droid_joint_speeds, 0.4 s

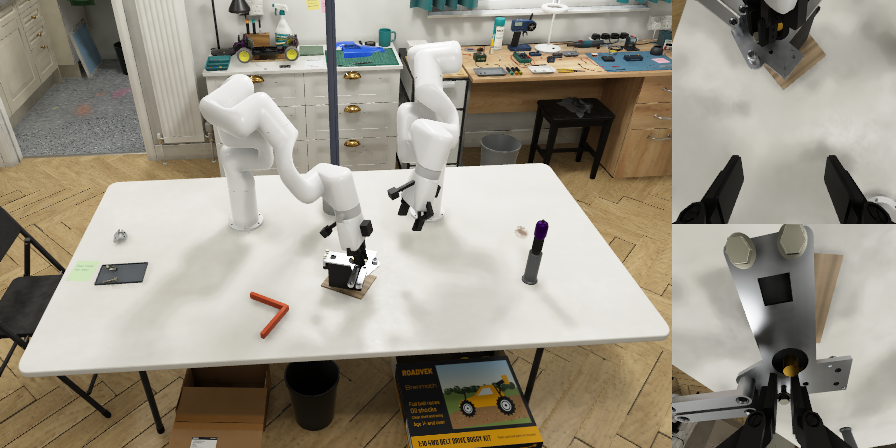R joints -4 19 47 121 -14 33 170, 455 45 891, 9 22 -97, -88 47 2, 13. L joints -1 -34 14 155 29 53 105, 366 205 956, 10 -28 -96, -94 -34 1, 80. Camera 1769 -90 1938, -82 4 -58, 6 100 -2

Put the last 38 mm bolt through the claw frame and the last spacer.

[0.00, 0.00, 0.00, 0.00, 0.00, 0.00, 0.00, 0.68, 0.00, 0.00, 0.00, 0.00, 0.00, 0.00, 0.00, 0.11]
